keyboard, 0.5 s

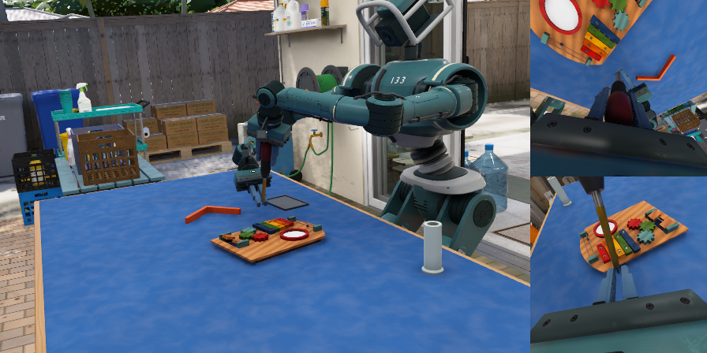R -43 452 1570, 26 56 -79, -95 1 -31, 12. L -17 302 1488, -13 90 43, -86 -31 40, 34. Base. Camera 520, -2 23 97, 100 7 0

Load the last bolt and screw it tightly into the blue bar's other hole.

L> a18 r12 s12 k14 e9 x34
